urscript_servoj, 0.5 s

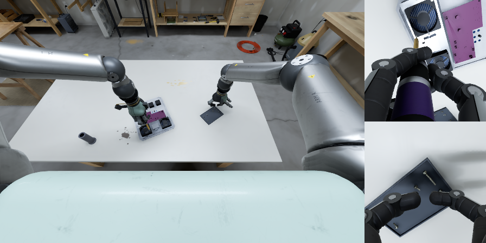R joints 87 21 -128 63 -51 8 -135, 649 -241 54, 9 -4 -100, 5 -100 4, 9, tips 0 -14 129, 23 102 129, 0 12 130, -23 103 129. L joints 106 43 -122 118 -62 -2 -18, 468 205 187, 6 -4 -100, 100 0 6, 24, tips 0 9 144, 23 -1 147, 0 -33 146, -23 10 140. Torso joints 800. Base. Head 0 60. Camera 123 1 749, 49 0 -87, 0 -100 0
servoj([1.5177, 0.3722, -2.2264, 1.0952, -0.8913, 0.1481, -2.3633]) # right
rq_move(236) # right
set_thumb([0.000, -0.014, 0.129]) # right
set_index([0.023, 0.102, 0.129]) # right
set_middle([0.000, 0.012, 0.130]) # right
set_ring([-0.023, 0.103, 0.129]) # right
servoj([1.8503, 0.7458, -2.1364, 2.0570, -1.0858, -0.0314, -0.3209]) # left
rq_move(206) # left
set_thumb([0.000, 0.009, 0.144]) # left
set_index([0.023, -0.001, 0.147]) # left
set_middle([0.000, -0.033, 0.146]) # left
set_ring([-0.023, 0.010, 0.140]) # left
set_torso([0.800])
set_base([0.000, 0.000, 0.0000])
set_head([-0.0015, 1.0488])

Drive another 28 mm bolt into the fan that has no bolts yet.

servoj([1.5301, 0.3364, -2.2811, 1.0643, -0.8691, 0.1806, -2.5092]) # right
set_index([0.023, 0.103, 0.130]) # right
set_ring([-0.023, 0.102, 0.130]) # right
servoj([1.8520, 0.7461, -2.1355, 2.0579, -1.0873, -0.0291, -0.3200]) # left
rq_move(236) # left
set_thumb([0.000, -0.009, 0.135]) # left
set_index([0.023, -0.002, 0.147]) # left
set_middle([0.000, -0.006, 0.138]) # left
set_ring([-0.023, 0.011, 0.139]) # left
set_base([0.000, 0.000, -0.0003])
